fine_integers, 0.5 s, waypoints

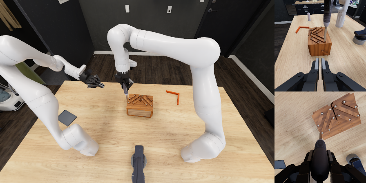R 361 107 1088, -1 1 -100, -50 -86 -1, 29. L 426 301 1019, -15 -87 -47, -98 18 0, 5. Camera -83 4 1581, 64 4 -77, 6 -100 0
36077,10737,108766,-30238,8136,145,2881,42628,30060,101905,13954,-16655,8392,490

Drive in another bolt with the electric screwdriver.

35887,9959,108093,-30229,8143,172,1942,42620,30073,101910,13958,-16659,8380,745
